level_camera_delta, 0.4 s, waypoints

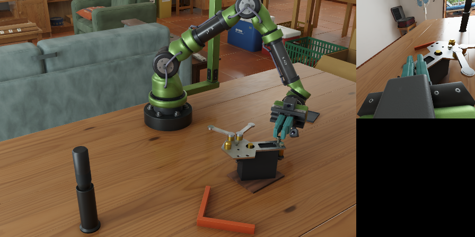R 272 519 929, -45 11 -89, -89 0 45, 9. Camera 647, 0 46 89, 100 0 0

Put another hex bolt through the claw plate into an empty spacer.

R500504500500499500491
